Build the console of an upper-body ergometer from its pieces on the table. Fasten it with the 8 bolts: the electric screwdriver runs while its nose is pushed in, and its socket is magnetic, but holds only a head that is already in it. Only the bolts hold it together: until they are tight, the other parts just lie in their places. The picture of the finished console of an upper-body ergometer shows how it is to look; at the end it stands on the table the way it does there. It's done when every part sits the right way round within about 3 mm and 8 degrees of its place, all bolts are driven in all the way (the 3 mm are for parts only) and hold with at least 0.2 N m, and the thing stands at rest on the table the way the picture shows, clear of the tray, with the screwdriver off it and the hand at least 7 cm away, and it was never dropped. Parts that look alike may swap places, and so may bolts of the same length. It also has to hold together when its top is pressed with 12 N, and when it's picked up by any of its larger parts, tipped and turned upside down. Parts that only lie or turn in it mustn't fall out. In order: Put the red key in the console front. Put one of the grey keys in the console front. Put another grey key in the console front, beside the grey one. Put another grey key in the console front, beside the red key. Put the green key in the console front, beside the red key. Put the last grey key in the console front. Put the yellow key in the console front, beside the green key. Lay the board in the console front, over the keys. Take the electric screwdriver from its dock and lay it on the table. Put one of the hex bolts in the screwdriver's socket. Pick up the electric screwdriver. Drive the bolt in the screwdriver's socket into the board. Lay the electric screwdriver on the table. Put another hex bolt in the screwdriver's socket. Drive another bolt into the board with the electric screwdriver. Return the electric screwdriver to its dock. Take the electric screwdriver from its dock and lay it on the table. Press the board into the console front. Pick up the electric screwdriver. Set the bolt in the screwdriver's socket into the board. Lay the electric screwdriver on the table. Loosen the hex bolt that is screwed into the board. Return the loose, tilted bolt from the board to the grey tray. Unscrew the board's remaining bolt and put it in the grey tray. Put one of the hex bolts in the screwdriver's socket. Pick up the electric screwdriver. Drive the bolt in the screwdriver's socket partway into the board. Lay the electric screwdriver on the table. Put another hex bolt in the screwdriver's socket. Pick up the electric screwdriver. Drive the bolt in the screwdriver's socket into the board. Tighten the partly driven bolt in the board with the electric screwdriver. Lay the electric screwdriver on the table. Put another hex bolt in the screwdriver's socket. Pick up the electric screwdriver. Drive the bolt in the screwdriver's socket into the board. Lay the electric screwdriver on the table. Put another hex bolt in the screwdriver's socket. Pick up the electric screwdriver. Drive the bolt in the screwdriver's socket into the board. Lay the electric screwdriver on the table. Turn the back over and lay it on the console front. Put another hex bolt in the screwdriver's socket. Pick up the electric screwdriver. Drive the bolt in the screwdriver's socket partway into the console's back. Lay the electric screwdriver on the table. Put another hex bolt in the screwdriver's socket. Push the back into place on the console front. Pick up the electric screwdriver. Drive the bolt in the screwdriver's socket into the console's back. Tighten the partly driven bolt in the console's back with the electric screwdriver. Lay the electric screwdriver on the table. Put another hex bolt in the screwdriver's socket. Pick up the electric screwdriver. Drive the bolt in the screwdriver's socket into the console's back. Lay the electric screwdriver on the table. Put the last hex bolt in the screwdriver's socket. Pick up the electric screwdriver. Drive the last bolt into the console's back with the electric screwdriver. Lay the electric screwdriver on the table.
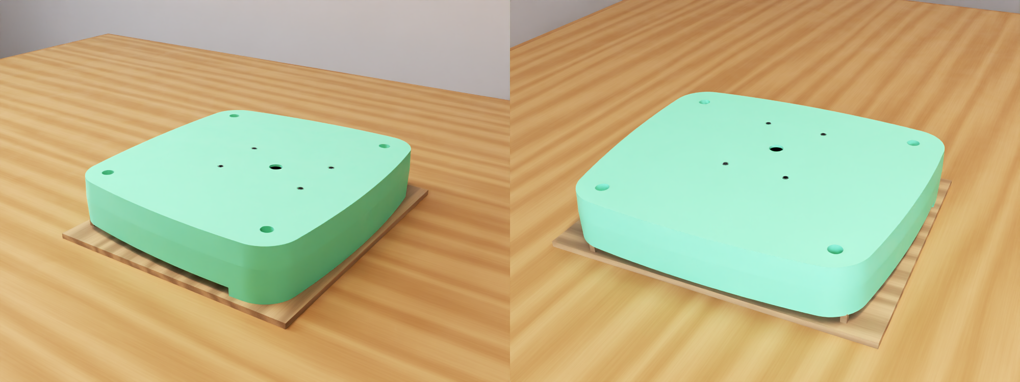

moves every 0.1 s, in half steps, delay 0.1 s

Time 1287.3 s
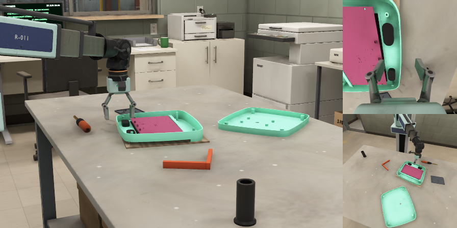C513 R456602658498600499404498472074e440539641

R545494457
R525498477
R511500489500502500505
hold
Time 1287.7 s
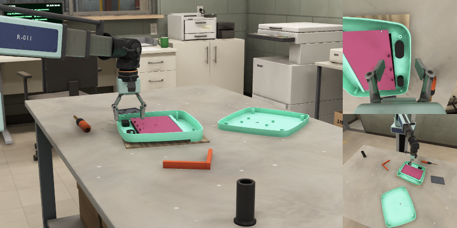C513 R464601651499600499403499475074e447538633

R500500500
hold
R500500500500500500497
R500500500
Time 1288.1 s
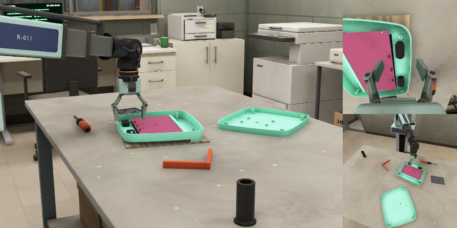C513 R464601651499600499403498476079e448538633

hold
hold
hold
hold
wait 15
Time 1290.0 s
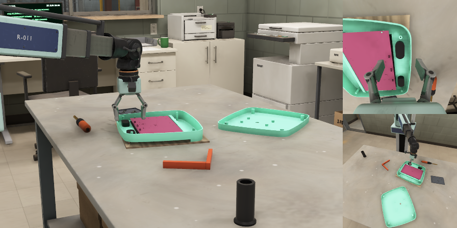C513 R464601651499600499403498476076e448538633

hold
hold
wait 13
R500504500
R500516500
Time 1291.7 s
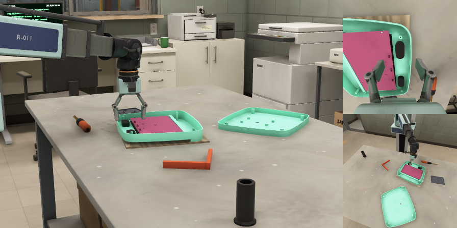C513 R464601651499600499403498476076e448538633

R500530500498498501500
R502538499
R502536499
R500532500
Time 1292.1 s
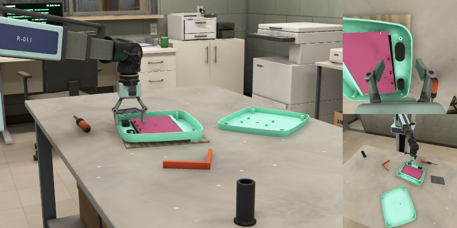C513 R464605651498600498403498475076e448541633

R498524501
R498516501
hold
R500502500
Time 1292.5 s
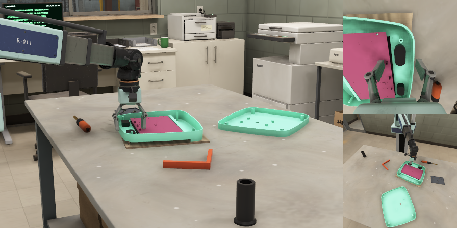C513 R464610651498600498403498475076e448545633

R500500500499500498494
hold
hold
hold
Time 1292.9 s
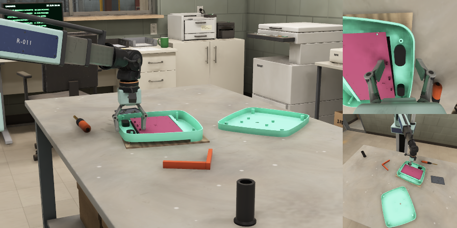C513 R464610651499600498403498475075e448545633

R500500500500500500495
hold
hold
hold
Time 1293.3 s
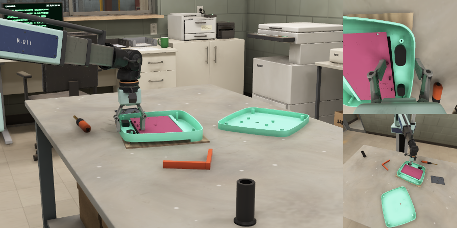C513 R464610651499600498403499475069e448545633

hold
R500500500501500502507
hold
hold
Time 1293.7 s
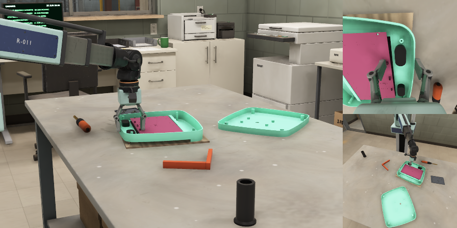C513 R464610651499600498403499475069e448545633

hold
hold
hold
hold
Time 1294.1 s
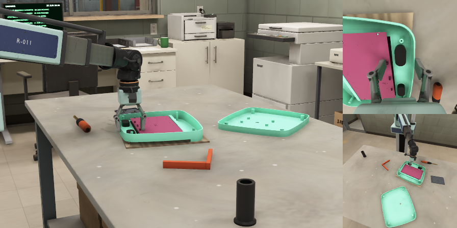C513 R464610651499600498403499475069e448545633

hold
hold
hold
hold
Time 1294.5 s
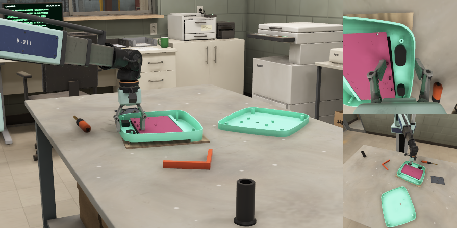C513 R464610651499600498403499475069e448545633

hold
hold
hold
hold
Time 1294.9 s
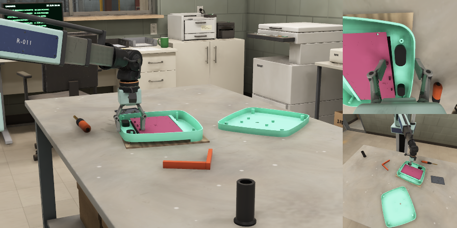C513 R464610651499600498403499475069e448545633

hold
hold
hold
hold
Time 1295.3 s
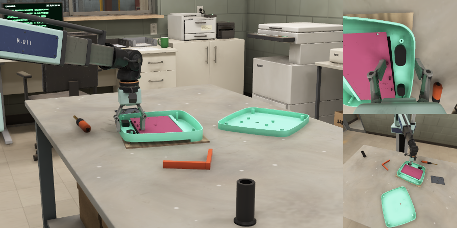C513 R464610651499600498403499475069e448545633

hold
hold
hold
hold
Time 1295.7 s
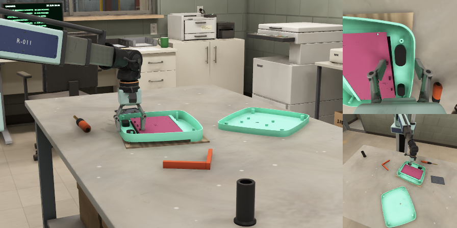C513 R464610651499600498403499475069e448545633

hold
hold
hold
hold
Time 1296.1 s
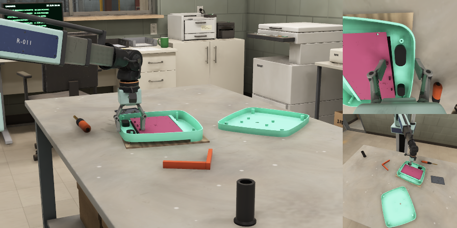C513 R464610651499600498403499475069e448545633

hold
hold
hold
hold
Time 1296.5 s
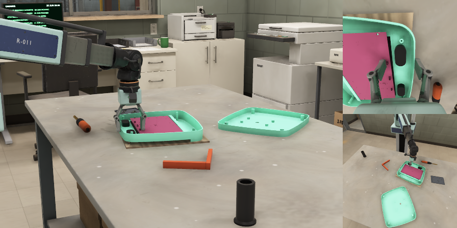C513 R464610651499600498403499475069e448545633

hold
hold
hold
hold
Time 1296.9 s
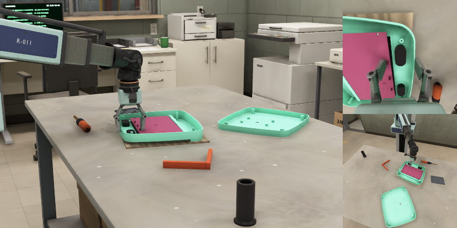C513 R464610651499600498403498475069e448545633

hold
hold
hold
hold
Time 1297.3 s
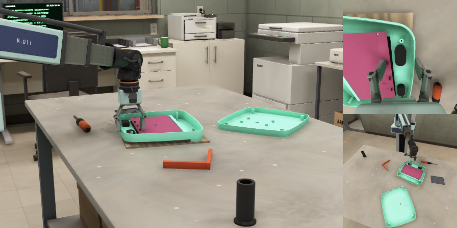C513 R464610651499600498403498475069e448545633

hold
hold
R500500500500500500490
hold
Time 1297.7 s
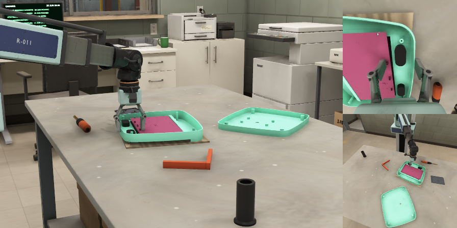C513 R464610651499600498403498475069e448545633

hold
R500500500500500500504
hold
hold
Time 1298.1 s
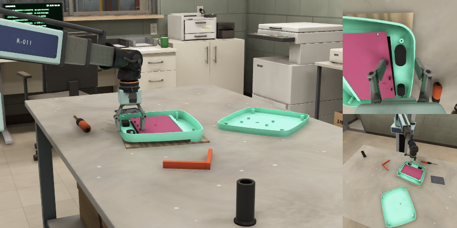C513 R464610651499600498403498475069e448545633

hold
hold
hold
hold
